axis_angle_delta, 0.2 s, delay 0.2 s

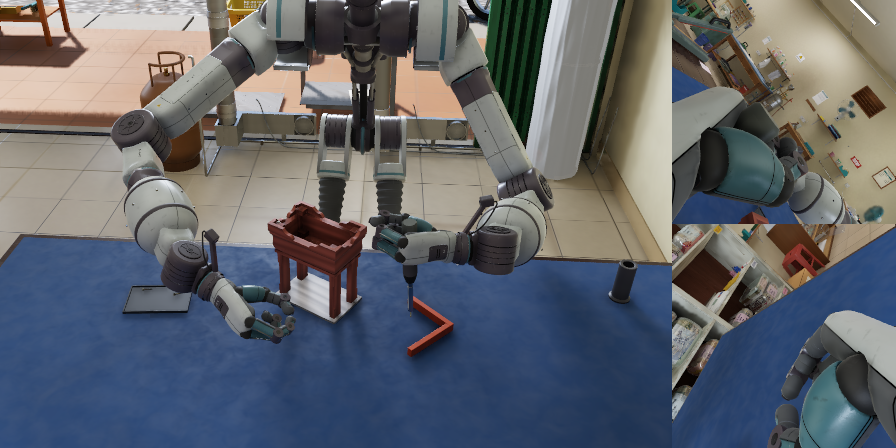R 836 -92 893, -21 94 -28, 97 17 -17, 0, tips 25 44 131, 27 72 134, 9 53 91. L 714 51 1042, -51 -86 4, -86 51 -7, 0, tips 46 -80 126, 31 -52 80, 7 -50 80. Base. Camera 1868 71 1803, -83 -7 -55, -8 100 0

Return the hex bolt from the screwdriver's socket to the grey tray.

right position: 0.9 3.2 -4.4; rotation: 0.82 -0.51 0.25 13.1; gripper: 0.3; thumb: 0.0 -0.3 0.2; index: 0.0 0.3 0.1; middle: 0.0 0.1 0.2
left position: 2.2 -3.8 0.4; rotation: 0.92 -0.38 0.06 0.5; thumb: -0.1 -0.2 -0.1; index: 0.0 0.0 -0.1; middle: 0.1 0.0 -0.1
base: 0.0 0.0 0.0
